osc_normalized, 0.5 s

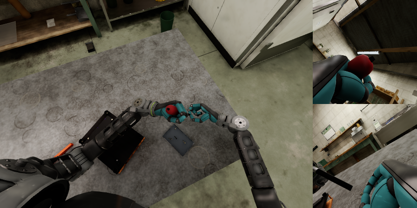R 441 -51 105, -56 76 -33, 79 61 7, 0, tips 18 41 105, 19 54 107, 6 45 63, -10 44 56. L 338 -31 291, -55 -81 20, -76 38 -52, 0, tips 35 -64 103, 20 -39 67, 5 -38 67, -9 -35 61. Base. Camera 211 22 736, 33 14 -93, 40 -92 0

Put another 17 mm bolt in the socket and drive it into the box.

[-0.016, -0.010, 0.021, -0.114, 0.124, 0.272, 1.00, 0.000, 0.000, 0.000, 0.000, 0.000, 0.000, 0.000, 0.000, 0.000, 0.000, 0.000, 0.000, 0.000, 0.000, 0.000, 0.000, 0.000, 0.000, 1.00, 0.000, 0.000, 0.000, 0.000, 0.000, 0.000, 0.000, 0.000, 0.000, 0.000, 0.000, 0.000, 0.000, 0.000, 0.000]
